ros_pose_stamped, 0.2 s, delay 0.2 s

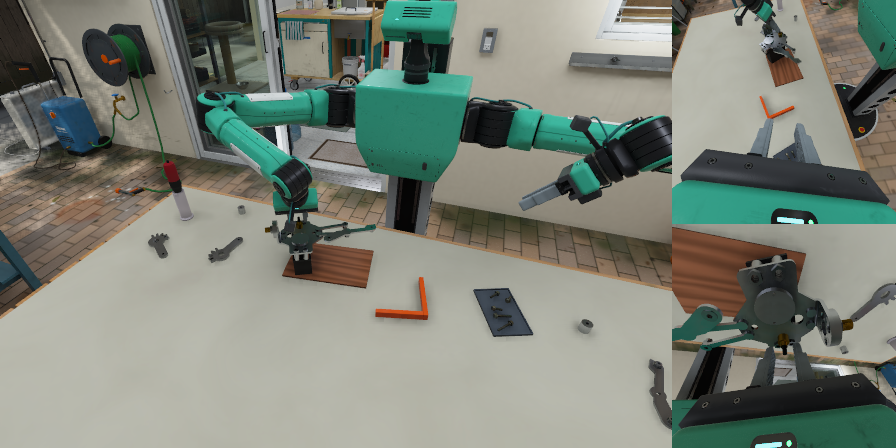R 471 -215 917, -42 -22 -88, 47 -88 0, 27. L 475 328 1095, 0 -71 -71, -94 24 -24, 32. Base. Camera 1177 195 1510, -73 -31 -61, -37 93 -3
right_pose: {position: {x: 0.4709, y: -0.2146, z: 0.9174}, orientation: {x: 0.940, y: 0.235, z: -0.238, w: 0.060}}
right_gripper: {position: 0.0267}
left_pose: {position: {x: 0.4751, y: 0.3284, z: 1.0953}, orientation: {x: 0.528, y: -0.757, z: 0.314, w: 0.221}}
left_gripper: {position: 0.0319}
base: {forward: 0.0000, left: 0.0000, turn_left: 0.000}

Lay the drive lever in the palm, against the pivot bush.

right_pose: {position: {x: 0.4718, y: -0.2138, z: 0.9198}, orientation: {x: 0.941, y: 0.236, z: -0.237, w: 0.060}}
left_pose: {position: {x: 0.4755, y: 0.3280, z: 1.0975}, orientation: {x: 0.528, y: -0.758, z: 0.315, w: 0.220}}
